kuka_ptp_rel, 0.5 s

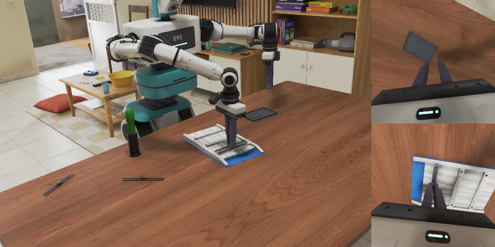R joints 101 12 -125 65 -64 66 -36, 563 -105 46, 0 0 -100, -99 16 0, 7. L joints 61 68 -52 117 85 -104 75, 391 331 128, 1 0 -100, -50 87 0, 30. Torso joints 306. Base. Camera 1553 -1097 722, -73 57 -39, 64 77 -7

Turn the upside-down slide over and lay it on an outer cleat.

R: PTP_REL {A1 -0.67, A2 -0.54, A3 -0.01, A4 -0.78, A5 -0.12, A6 -0.22, A7 -0.07}
R: GRIP(0.5)
